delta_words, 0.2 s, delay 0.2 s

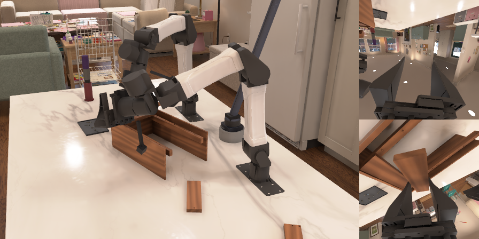R -134 516 1328, -19 89 -42, 37 -33 -87, 42. L -226 477 1085, -81 27 52, -57 -15 -81, 66. Camera 1443, 0 40 92, 100 0 0

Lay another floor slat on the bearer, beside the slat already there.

R right 7 down 21 away 1 tipaway 10 ccw 14 tipleft 16 close 10 L right 19 down 34 near 89 tipaway 2 ccw 15 tipright 11 close 3
